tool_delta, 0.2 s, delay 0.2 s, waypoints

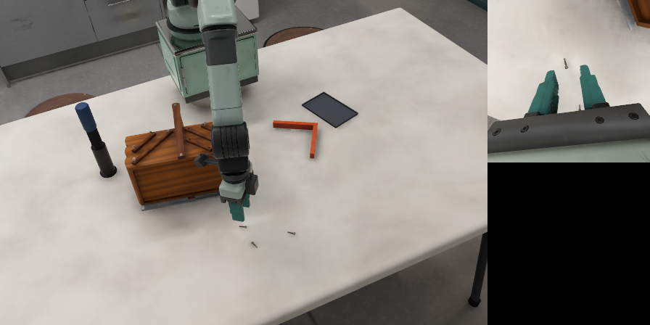R -73 857 704, 2 100 0, 30 -1 96, 34. Camera 920, -5 70 71, 100 8 0

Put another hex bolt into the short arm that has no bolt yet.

R494494528501501498500
